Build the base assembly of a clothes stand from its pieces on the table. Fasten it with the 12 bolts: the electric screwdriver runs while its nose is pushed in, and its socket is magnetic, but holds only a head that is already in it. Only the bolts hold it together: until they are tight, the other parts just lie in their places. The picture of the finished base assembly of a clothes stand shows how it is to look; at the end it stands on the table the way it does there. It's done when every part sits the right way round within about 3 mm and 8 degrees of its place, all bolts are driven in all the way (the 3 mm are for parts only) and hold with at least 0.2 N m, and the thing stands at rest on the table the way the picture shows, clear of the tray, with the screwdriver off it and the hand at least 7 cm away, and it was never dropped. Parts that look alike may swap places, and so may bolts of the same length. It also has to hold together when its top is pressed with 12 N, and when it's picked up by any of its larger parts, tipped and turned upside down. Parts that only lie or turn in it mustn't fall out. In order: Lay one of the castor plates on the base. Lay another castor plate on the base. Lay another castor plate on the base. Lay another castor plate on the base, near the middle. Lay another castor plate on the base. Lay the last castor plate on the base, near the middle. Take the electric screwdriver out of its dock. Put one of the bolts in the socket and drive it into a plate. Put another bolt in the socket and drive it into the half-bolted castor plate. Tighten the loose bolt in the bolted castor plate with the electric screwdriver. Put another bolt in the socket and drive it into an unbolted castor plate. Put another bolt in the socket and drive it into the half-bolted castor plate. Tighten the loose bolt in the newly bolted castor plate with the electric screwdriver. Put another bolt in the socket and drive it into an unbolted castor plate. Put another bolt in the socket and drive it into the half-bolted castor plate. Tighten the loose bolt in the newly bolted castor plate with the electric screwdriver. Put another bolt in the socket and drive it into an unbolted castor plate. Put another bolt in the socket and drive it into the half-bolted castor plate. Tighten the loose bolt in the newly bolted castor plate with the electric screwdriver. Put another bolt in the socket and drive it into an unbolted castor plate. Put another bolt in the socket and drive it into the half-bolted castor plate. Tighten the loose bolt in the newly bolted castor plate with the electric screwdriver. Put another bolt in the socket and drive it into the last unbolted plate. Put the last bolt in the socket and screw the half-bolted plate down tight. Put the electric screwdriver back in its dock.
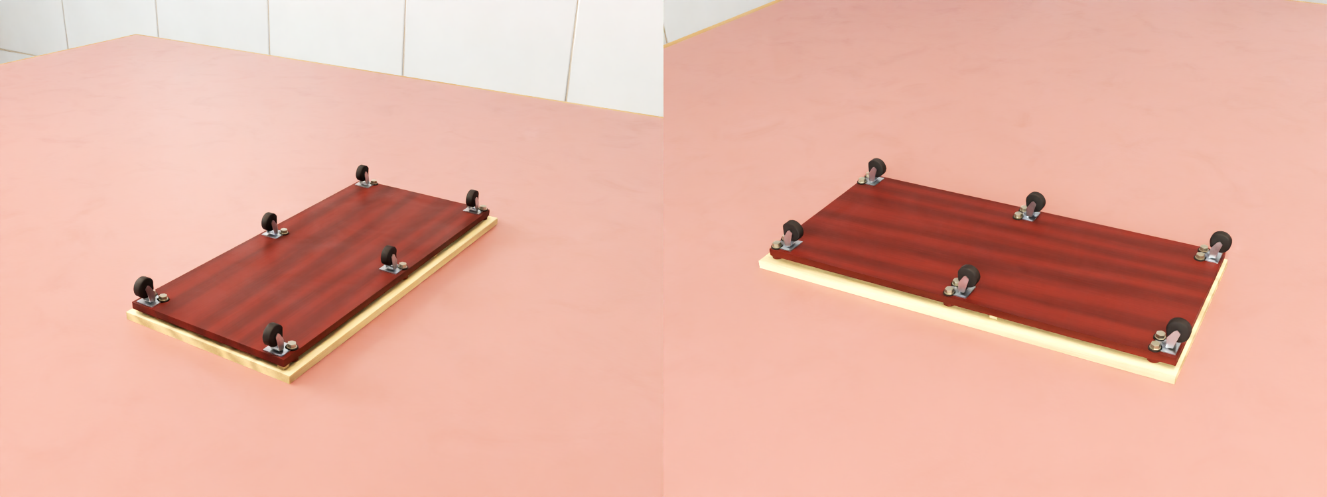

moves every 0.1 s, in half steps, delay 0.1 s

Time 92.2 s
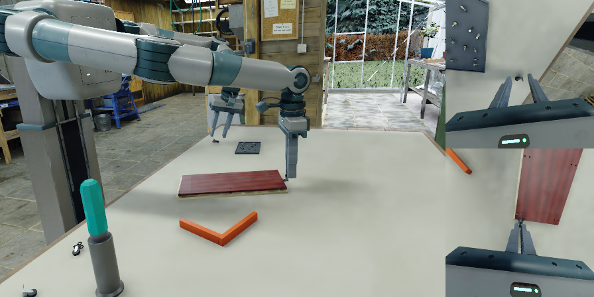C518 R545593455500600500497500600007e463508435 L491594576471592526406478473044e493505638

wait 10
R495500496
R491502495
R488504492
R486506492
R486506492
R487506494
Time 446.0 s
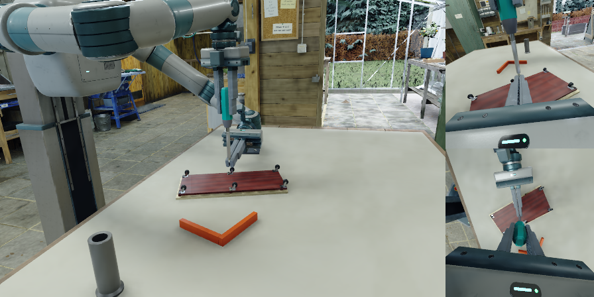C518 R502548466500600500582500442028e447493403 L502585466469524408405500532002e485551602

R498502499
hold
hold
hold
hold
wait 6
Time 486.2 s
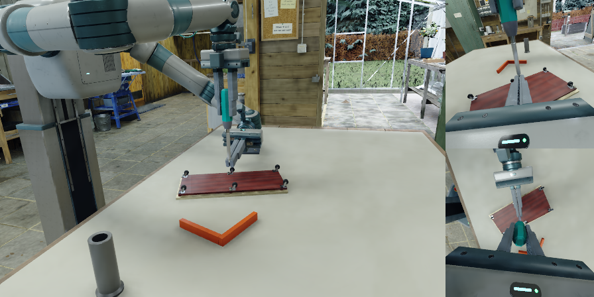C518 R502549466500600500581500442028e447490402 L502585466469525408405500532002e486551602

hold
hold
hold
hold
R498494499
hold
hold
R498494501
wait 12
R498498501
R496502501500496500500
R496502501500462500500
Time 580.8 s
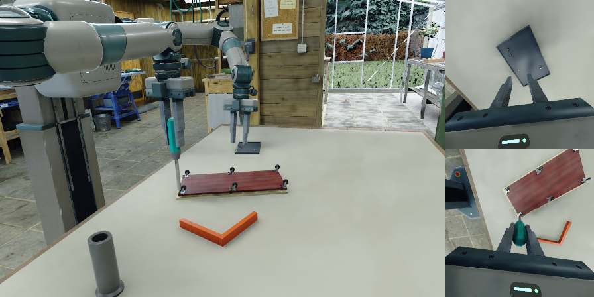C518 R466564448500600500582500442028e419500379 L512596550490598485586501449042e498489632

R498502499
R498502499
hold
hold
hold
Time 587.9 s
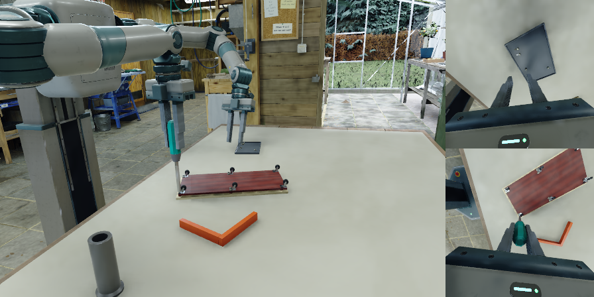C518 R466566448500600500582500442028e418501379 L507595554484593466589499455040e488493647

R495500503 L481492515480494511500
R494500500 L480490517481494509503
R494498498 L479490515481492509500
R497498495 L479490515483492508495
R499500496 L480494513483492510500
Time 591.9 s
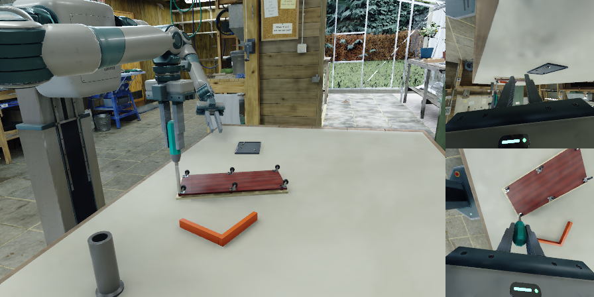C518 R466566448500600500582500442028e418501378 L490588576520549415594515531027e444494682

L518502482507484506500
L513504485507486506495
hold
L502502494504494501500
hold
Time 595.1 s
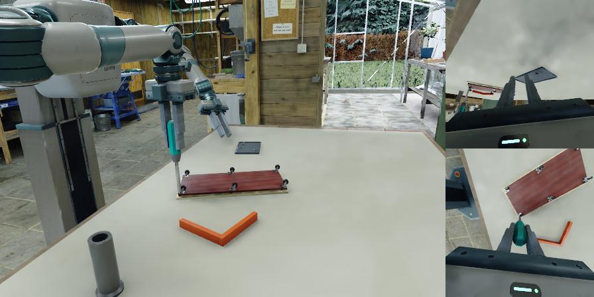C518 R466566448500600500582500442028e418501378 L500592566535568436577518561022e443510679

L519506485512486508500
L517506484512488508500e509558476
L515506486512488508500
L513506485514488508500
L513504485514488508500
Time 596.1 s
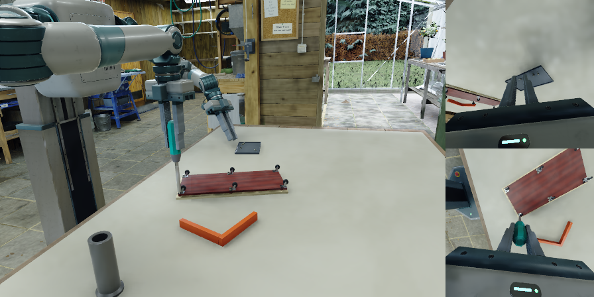C518 R466566448500600501582500442028e418500378 L507595561534582455564515575018e449529669

L511504484516492511500
L511504484518492511500
L513504485517492513500
L512504487517492513503
L512504487517494513500
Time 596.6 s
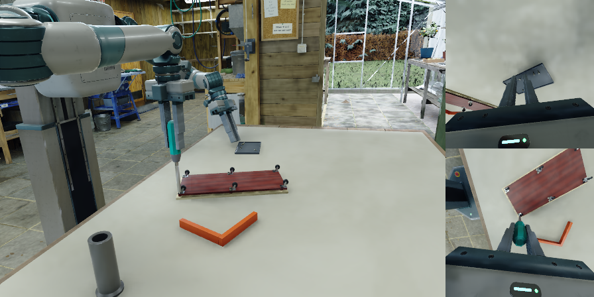C518 R466566448500600501582500442028e418500378 L510596558529590467559511580021e458538658

L511504484517494513495
L513502485517494513500
L511502484517494513500
L510502486519494514500
L510502486519494514500
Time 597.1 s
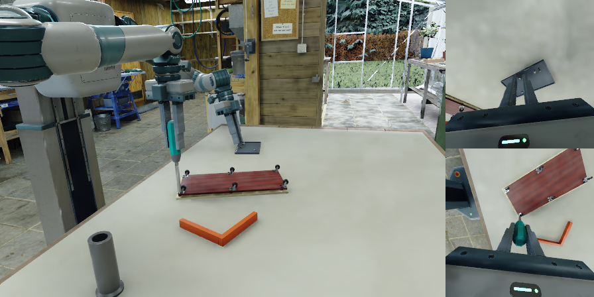C518 R466566448500600501582500442028e418500378 L513597555521595478555507583016e466543647

L510502486519494514500
L510502486517494513500
L512502487517494513503
L511504491516494511500
L506506493510496507496
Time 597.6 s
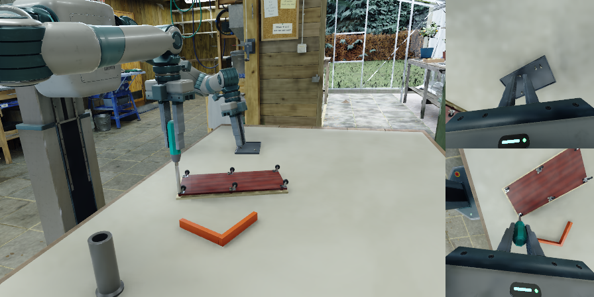C518 R466566448500600501582500442028e418500378 L515598553513599490551502586019e474545636

L503508497
L498510499
L498510499
L498510499
L498510499
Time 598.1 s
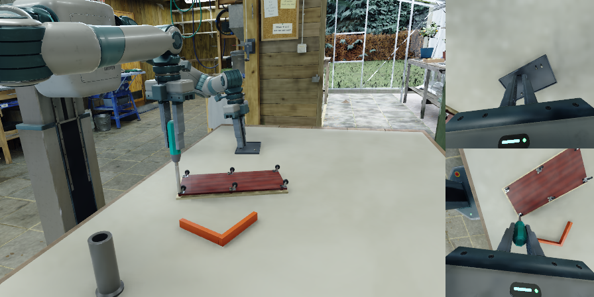C518 R466566448500600501582500442028e418500378 L516600552512599493550501587015e475546634

L499508502
hold
L499502502
hold
L498500499500500500495
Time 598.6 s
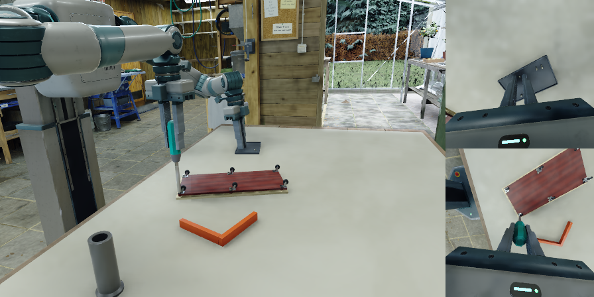C518 R466566448500600501582500442028e418500378 L516601552512599493550501587015e474546634

hold
L498498499500500500496
hold
L498498499500500500496
hold
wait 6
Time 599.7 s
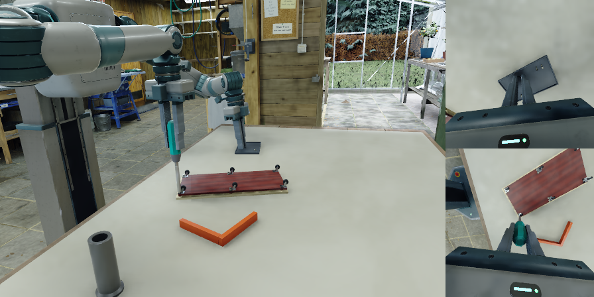C518 R466566448500600501582500442028e418500378 L516601552511599493550501587010e474546634

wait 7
L500492500
L500484500
L506480500500488500500
L513482498500472500500
L524488495500450500500
L535494496502430501500
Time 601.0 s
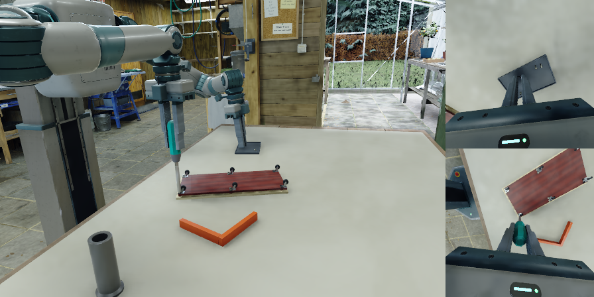C518 R466566448500600501582500442028e418500378 L517599552512599493543501590010e475547632

L537498496502428499500
L530500496501438498500
L520502497501456498500
L511506499
L504510501501488498500
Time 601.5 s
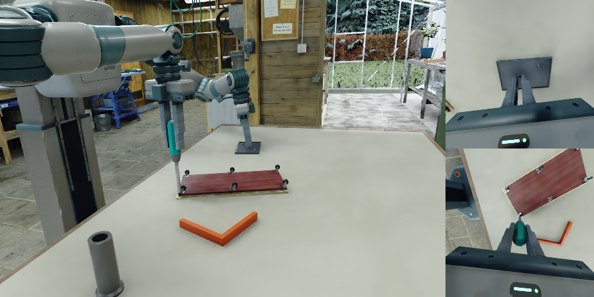C518 R466566448500600501582500442028e418500378 L523599551513599499503500600010e476551625

L500512500
L498512501
hold
hold
hold
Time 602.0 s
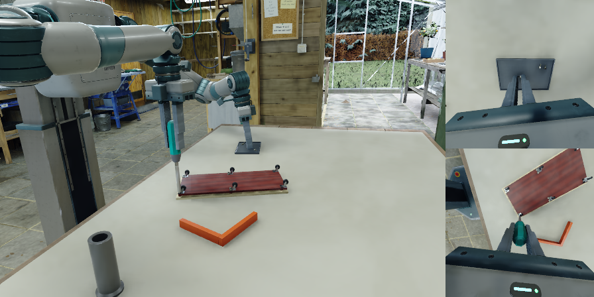C518 R466566448500600501582500442028e418500378 L524601551514599500500500600010e476551625

hold
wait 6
L498498499500500500515
L498498499500500500504
hold
hold
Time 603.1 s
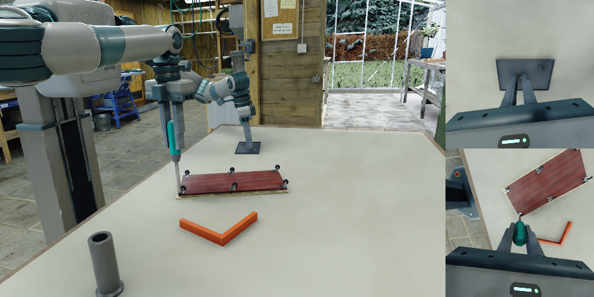C518 R466566448500600501582500442028e418500378 L524602551514599500500500600014e476551625

hold
L498492499
L498486499
L498480499500504500504
L498478501501512502505
L498478499503530503500
L497480497505552506506
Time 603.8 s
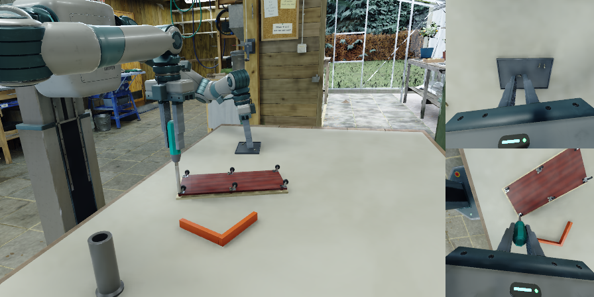C518 R466566448500600501582500442028e418500378 L524599551513599500504500600019e477550625

L496478493507578506500
L494476492506598508506
L494472492506610508500
L492470491506616508506
L492470491504620507500
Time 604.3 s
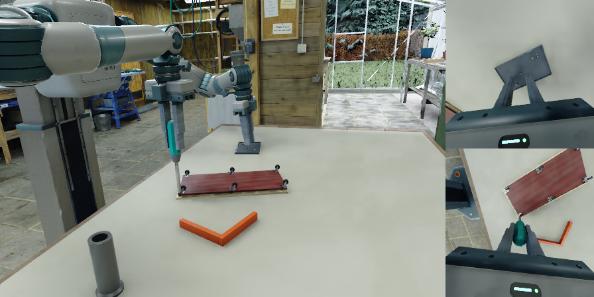C518 R466566448500600501582500442028e418500378 L523595550508600498557497582038e482542627

L492468491502620507504
L492472491500616506500
L493476490499608504500
L494494492499584504500
L496516493499554502500
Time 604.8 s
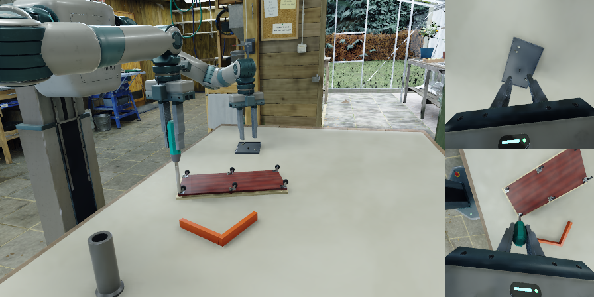C518 R466566448500600501582500442028e418500378 L522590548501600495598500518041e487535628

L497532497499528502500
L499532498
L500528500
L498524499
L498518499
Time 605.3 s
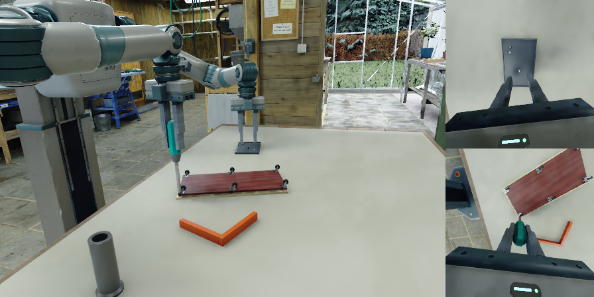C518 R466566448500600501582500442028e418500378 L522595548499600495600501500041e486536627

hold
hold
hold
hold
hold
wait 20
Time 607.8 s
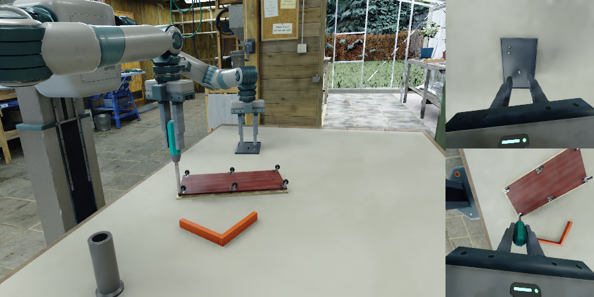C518 R466566448500600501582500442028e418500378 L522597547499600495600501500041e486537627

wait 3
L498500501500500500473
L499506504
L498510506500500500468
L500512506
L499512504
L499512502
L498512501
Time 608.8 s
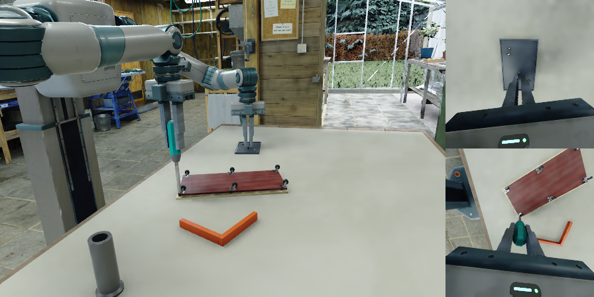C518 R466566448500600501582500442028e418500378 L522599548499600495600501500009e485537628

L498510501
L498510501
L498508499
hold
L499504498
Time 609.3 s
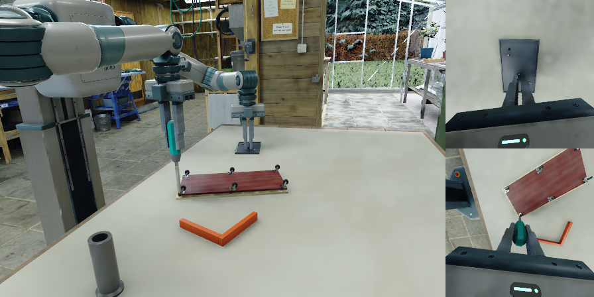C518 R466566448500600501582500442028e418500378 L522601548499600495600501500009e484538628

hold
L500500500501500498503
L500500500501500498503
L500500500500500500503
L498500499500500500495
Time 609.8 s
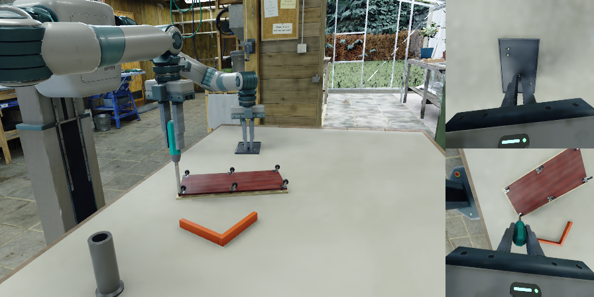C518 R466566448500600501582500442028e418500378 L522602548500600495600500500011e484539628

hold
hold
hold
hold
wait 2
L498498499500500500495
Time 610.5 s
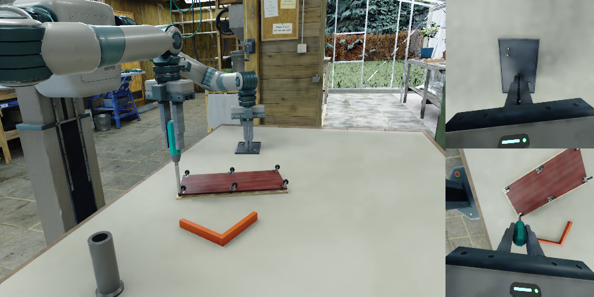C518 R466566448500600501582500442028e418500378 L522602548500600495600500500003e484539628

hold
hold
hold
hold
hold
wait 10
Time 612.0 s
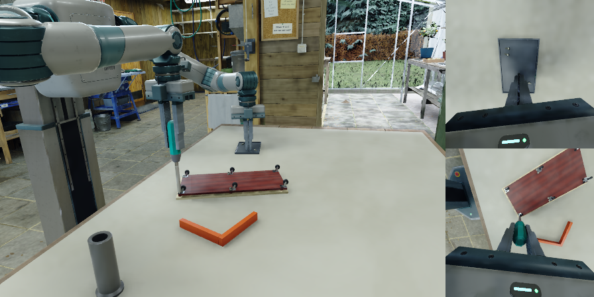C518 R466566448500600501582500442028e418500378 L522602548500600495600500500002e484539627

hold
hold
hold
hold
hold
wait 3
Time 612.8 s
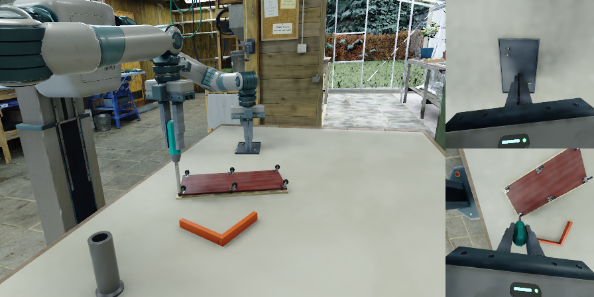C518 R466566448500600501582500442028e418500378 L522602548500600495600500500002e484539627

L498494499
R498500501 L498478499
L497460495498500501500
R498502501 L496442484493498504500
R498504501 L492438464483494508500
R498506501 L481446428466486515500
